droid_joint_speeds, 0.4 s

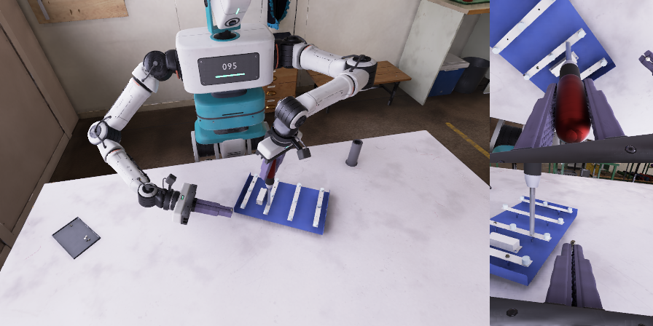R joints 32 49 -56 91 -43 39 -92, 487 -72 86, 25 93 -26, 97 -26 0, 2. L joints 97 26 -93 88 -69 89 92, 437 70 191, -23 -14 -96, 51 -86 0, 35. Torso joints 342. Base. Camera 1037 -87 801, -73 10 -68, 17 98 -4

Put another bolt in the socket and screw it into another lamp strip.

[0.00, 0.00, 0.00, 0.00, 0.00, 0.00, 0.00, 1.00, 0.01, 0.00, 0.00, -0.01, 0.01, 0.01, 0.00, 0.81, 0.000, 0.000, 0.000, 0.000]
